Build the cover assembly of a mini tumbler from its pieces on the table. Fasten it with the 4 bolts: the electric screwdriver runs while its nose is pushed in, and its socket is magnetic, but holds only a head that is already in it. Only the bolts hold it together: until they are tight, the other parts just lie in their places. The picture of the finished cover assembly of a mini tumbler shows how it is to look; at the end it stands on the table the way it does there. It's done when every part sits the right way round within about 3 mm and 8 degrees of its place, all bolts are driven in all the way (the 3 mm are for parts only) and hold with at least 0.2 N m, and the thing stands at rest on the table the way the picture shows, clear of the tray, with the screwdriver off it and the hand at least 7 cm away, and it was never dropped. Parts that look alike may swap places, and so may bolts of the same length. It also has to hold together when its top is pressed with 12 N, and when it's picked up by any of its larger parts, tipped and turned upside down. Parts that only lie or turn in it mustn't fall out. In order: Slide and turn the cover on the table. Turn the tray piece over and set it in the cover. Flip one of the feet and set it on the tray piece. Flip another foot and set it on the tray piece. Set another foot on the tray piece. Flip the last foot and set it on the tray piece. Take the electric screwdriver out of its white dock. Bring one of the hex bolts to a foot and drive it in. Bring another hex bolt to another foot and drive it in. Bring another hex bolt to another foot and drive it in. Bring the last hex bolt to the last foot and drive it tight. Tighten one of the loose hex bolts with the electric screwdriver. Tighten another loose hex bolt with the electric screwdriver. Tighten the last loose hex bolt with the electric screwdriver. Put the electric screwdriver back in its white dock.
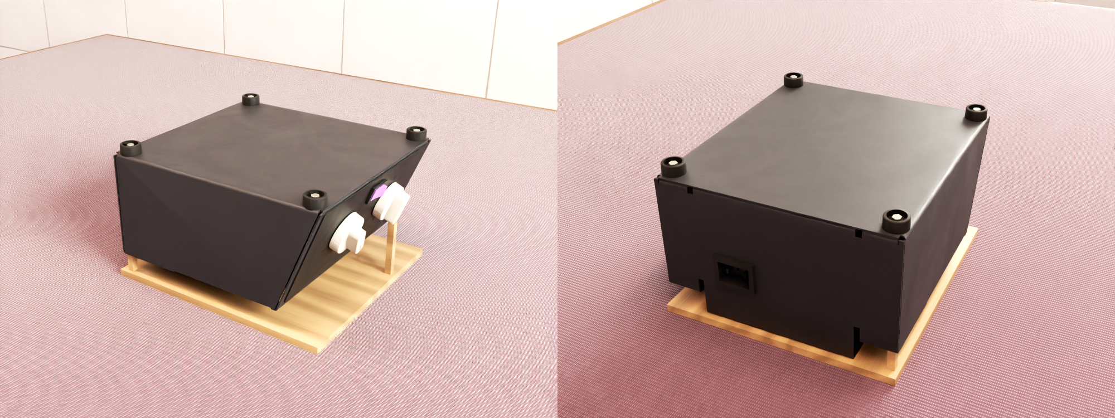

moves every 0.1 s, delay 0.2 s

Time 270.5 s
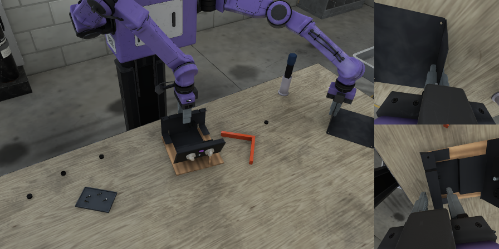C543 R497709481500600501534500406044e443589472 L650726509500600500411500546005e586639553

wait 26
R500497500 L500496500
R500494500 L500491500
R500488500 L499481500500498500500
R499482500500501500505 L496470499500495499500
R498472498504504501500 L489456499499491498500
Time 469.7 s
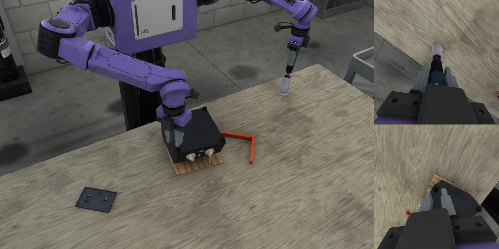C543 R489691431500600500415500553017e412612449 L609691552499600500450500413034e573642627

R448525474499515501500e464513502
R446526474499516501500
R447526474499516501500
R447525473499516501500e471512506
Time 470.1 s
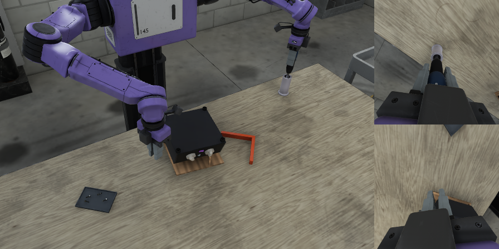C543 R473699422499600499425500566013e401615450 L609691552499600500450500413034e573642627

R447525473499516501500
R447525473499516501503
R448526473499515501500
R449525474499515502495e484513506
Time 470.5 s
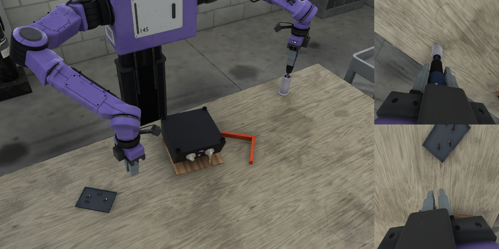C543 R455708413498600498439500579013e390619451 L609691552499600500450500413034e572641627

R455524476499513501500 Le500503500
R461524481499511501500e490514504
R472522487499508501500 Le500496500
R482522494e499511500
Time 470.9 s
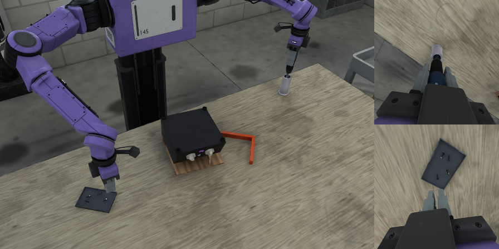C543 R438716404496600498454500589011e384623453 L609691552499600500450500413034e573643627

R492515497
R497512499
R499506500
R500503500
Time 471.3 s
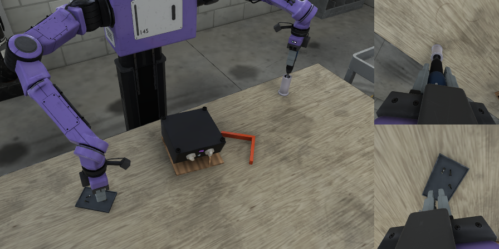C543 R432723401495600497459500591011e383626453 L609691552499600500450500413034e573642627

hold
R500500500
hold
hold
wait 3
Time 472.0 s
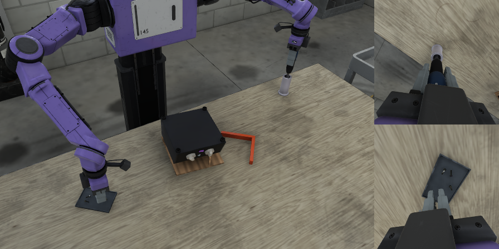C543 R432725401495600497458501591011e384627453 L609691552499600500450500413034e573642627

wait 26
R499501500
R499502501
R498504501
R498505502
R497506501
R497506501
R497506501
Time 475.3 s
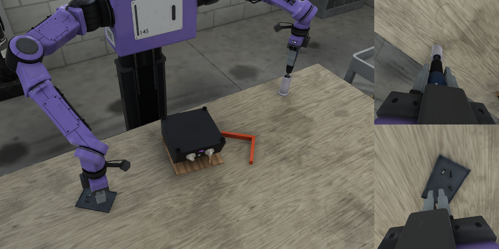C543 R432726401495600497458500591011e384627453 L609691552499600500450500413034e573642627

R498506502
R499506502500499499500
R499506501
R499506500
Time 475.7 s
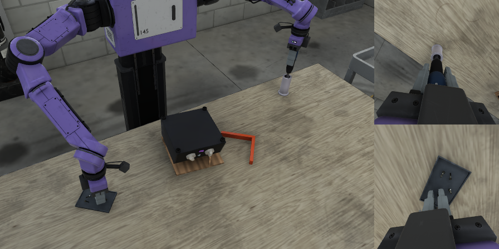C543 R431728401495600497458501591011e384628453 L609691552499600500450500413034e573642627

R500505500500500500500
R500504500
R500504500
R499504500
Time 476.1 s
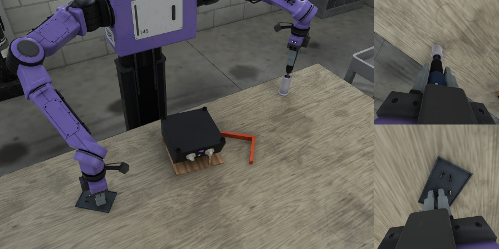C543 R431730402496600497458501591011e384629453 L609691552499600500450500413034e573642627

hold
R500500500
hold
hold
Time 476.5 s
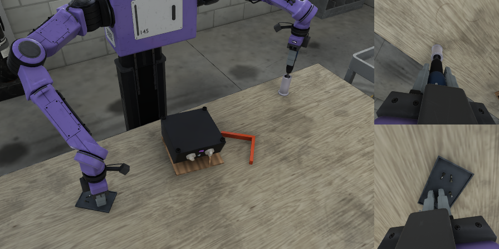C543 R431731402496600497458501591010e385629453 L609691552499600500450500413034e573642627

R499500500
hold
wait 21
R500500500500500500497
hold
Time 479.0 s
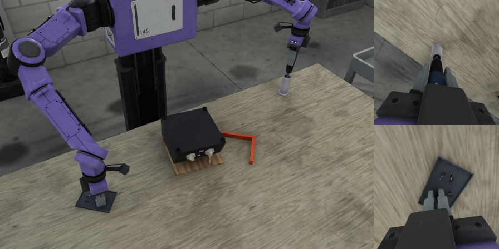C543 R431731402496600497458501591011e385629453 L609691552499600500450500413034e573642627

R500500500500500500497
hold
hold
hold
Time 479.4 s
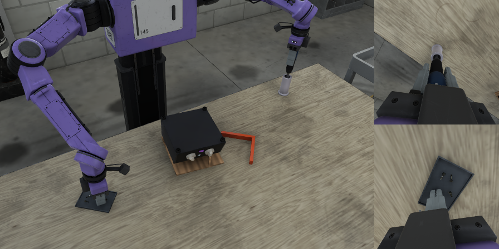C543 R431731402496600497458501591002e385629453 L609691552499600500450500413034e573642627

hold
R499500500500500500504
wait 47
R500499500 L500497500
R501498501 L500493500
R501495501 L500486500
R501491501 L499477500
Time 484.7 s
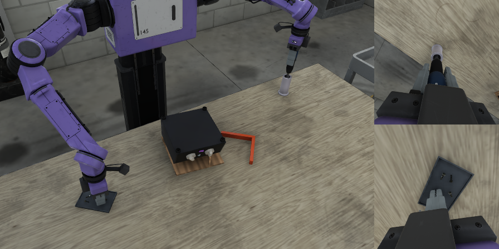C543 R431731402496600497458501591002e385629453 L609691552499600500450500413034e573642627

R503486503501500498500 L499469500
R507481507503500495500 L499462500
R515476515505501490500 L496461498
R523471522507501484500 L492463494500501500500
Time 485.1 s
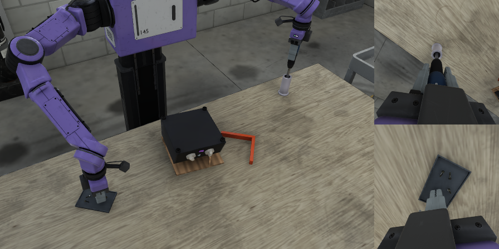C543 R432727402497600498458501591002e384627453 L609683552499600500450500413034e573641627

R533468531510502479500 L483469487500503500500
R540465536512502474500e474501515 L473476479500505500500
R546464540513502471500 L463483470500507500500
R548466543513502469500 L456489462500508500500
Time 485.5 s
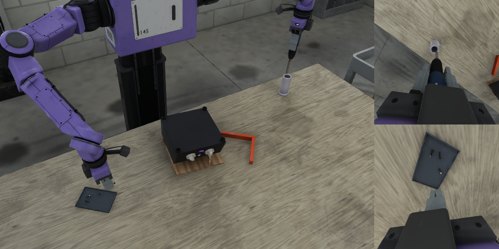C543 R440717410515599506459501591002e377625456 L606671549499600500448500414034e575637625

R550469545514502467500 L451491458500508500500
R551472547514502467500 L449493458500508501500
R552476548514502465500 L448493458500509501500
R553478549514502465500 L448493458500509501500
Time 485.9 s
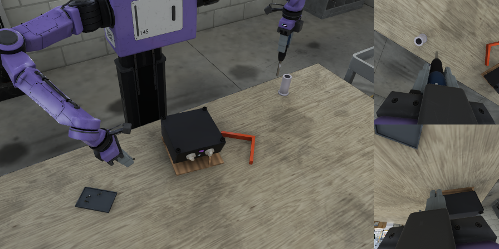C543 R456706425549585520461500592002e369626461 L591667536500600500441500419034e581632619

R551482548514502465500 L447493458500509500500
R550484545513503465500e502526501 L447492457499509500500
R547488541512503468500 L447491457499509500500
R544491535510503473500 L448490458499509501500
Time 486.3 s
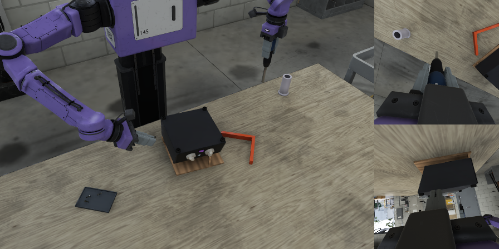C543 R474698442578555531463500593002e366630463 L573665521500600501433501426034e587623605

R537494528507502481500 L448491459499509501500
R529497520504501488500 L448492458499509501500
R520500513502501494500 L448493458499509500500
R513501506 L448492457499509500500e485476437
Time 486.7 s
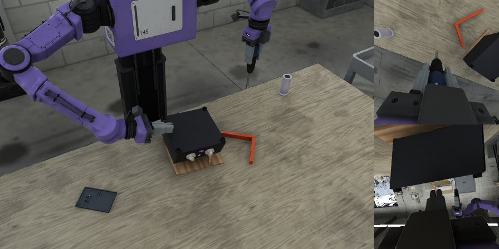C543 R488695454591526533466500594002e370639462 L555662507499600501425500434034e590612586

R507501503 L448493457499509500500
L449494456499509501500
L450494457499509501500e473489442
Re499504502 L450494458499509500500
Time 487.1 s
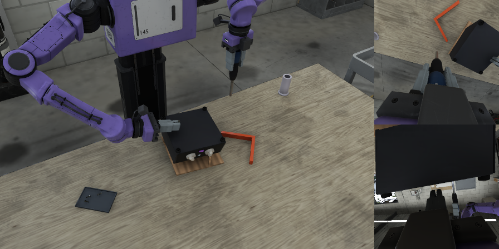C543 R493696457592522533466500594002e373642461 L538660492500600501418501442034e586603564

L449492459499509500500
L448491459499508500500e461494450
R500500500500500499500 L447490458499508501500
L446492457499509501500e454501454
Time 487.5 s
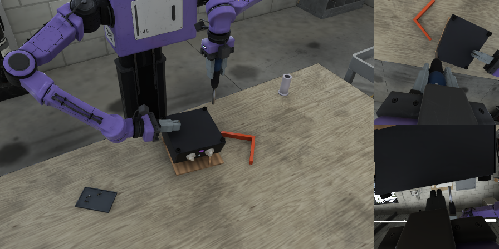C543 R493696457592522533466500594002e373643461 L521659477500600502413501452034e576599543

L449494458499509500500
L455494461499508500500
L465493468498506500500e462505474
L476494477498504501500
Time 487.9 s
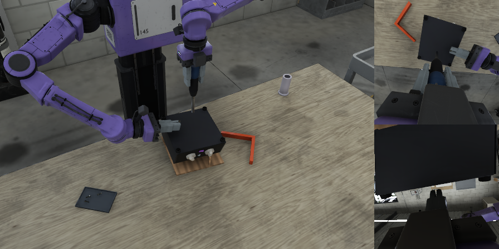C543 R493696457592522533466500594002e373644461 L502656463500600502408501461034e560598527

R500499501 L486496487
L495497493499501500500
hold
hold
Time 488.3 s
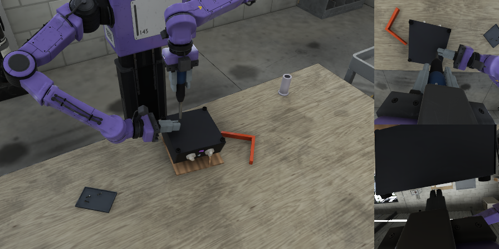C543 R493696457592522533466500594002e373644461 L494655455500600501406500465034e549600519

hold
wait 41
L500499501500499500500
L500500502500493500500
L499501502500485500500
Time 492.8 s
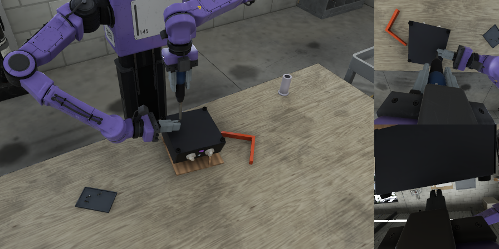C543 R493696457592522533466500594002e373643461 L494655455500600501406500465034e548599519

L499502503500474500500e498491503
L498503504500466500500
L498504505500461500500
L498504505500462500500e497487506
